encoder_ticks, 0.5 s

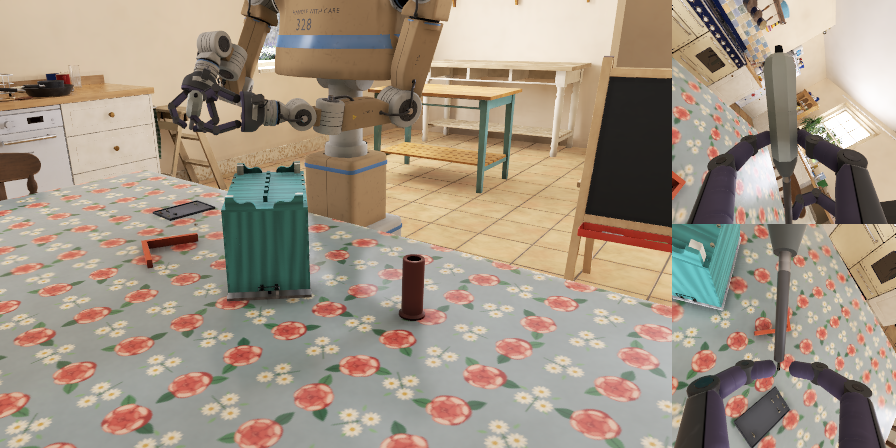R joints 21 8 -41 114 37 -96 42, 453 -136 262, 54 13 -83, 71 -60 37, 13, tips 0 -17 130, 0 13 130. L joints 4 -9 -21 89 -12 -1 148, 511 -14 328, 84 -54 10, -32 -32 89, 23, tips 0 20 145, 0 -19 146. Torso joints 635. Base. Camera 1268 1015 494, -72 -61 -33, -64 77 -1
2292,2140,1583,3349,2474,950,2526,13,0,-17,130,0,13,130,2094,1946,1813,3060,1911,2035,3734,23,0,20,145,0,-19,146,635,0,0,2048

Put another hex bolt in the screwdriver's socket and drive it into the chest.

2208,2089,1755,3271,2471,944,2344,11,0,-15,131,0,13,130,2102,2000,1811,3157,1966,1945,3591,8,0,-5,134,0,19,124,635,0,0,2048
